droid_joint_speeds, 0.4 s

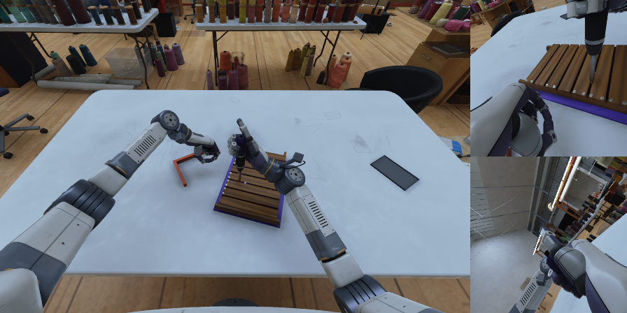R joints 12 10 -22 94 120 -39 -5, 516 36 244, -19 95 26, 97 14 19, 0, tips 67 95 78, 21 36 76, 5 35 74, -11 33 70, -29 45 71. L joints 50 22 -46 59 84 -73 -38, 605 96 55, -31 -17 -94, -49 87 0, 0, tips 18 -41 106, 20 -52 107, 7 -45 62, -10 -43 56, -22 -42 51. Torso joints 700. Base. Head 0 49. Camera 127 0 648, 65 0 -76, 0 -100 0

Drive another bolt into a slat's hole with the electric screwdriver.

[0.02, 0.04, -0.03, 0.09, -0.04, 0.07, 0.10, 1.00, 0.000, 0.000, 0.000, 0.000, 0.000, 0.000, 0.000, 0.000, 0.000, 0.000, 0.000, 0.000, 0.000, 0.000, 0.000, -0.01, 0.01, 0.00, 0.02, 0.00, 0.00, 0.01, 1.00, 0.000, 0.000, 0.000, 0.000, 0.000, 0.000, 0.000, 0.000, 0.000, 0.000, 0.000, 0.000, 0.000, 0.000, 0.000, 0.000, 0.000, 0.000, 0.000, 0.00, 0.00]
